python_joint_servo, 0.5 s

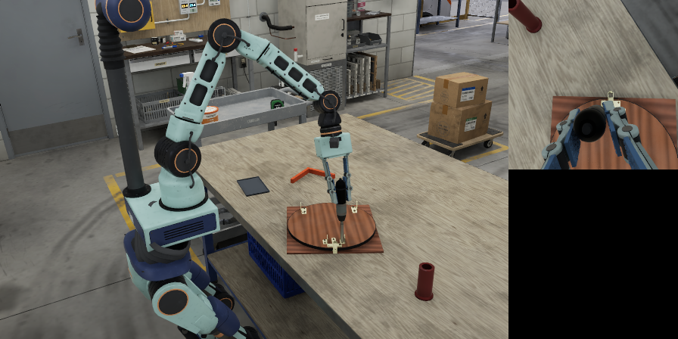R joints -9 25 -30 110 -9 44 92, 452 -213 949, -3 -32 -95, -97 24 -5, 30. Torso joints 331. Base. Camera -314 -1274 1635, 38 83 -41, 90 -44 -6
arm.servo_j([-0.158, 0.439, -0.529, 1.923, -0.156, 0.768, 1.605])
arm.gripper.move(0.030)
torso.move(0.331)
base.move(0.000, 0.000, 0.000)

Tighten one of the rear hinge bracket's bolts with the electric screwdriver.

arm.servo_j([-0.156, 0.450, -0.526, 1.928, -0.152, 0.752, 1.607])
arm.gripper.move(0.015)
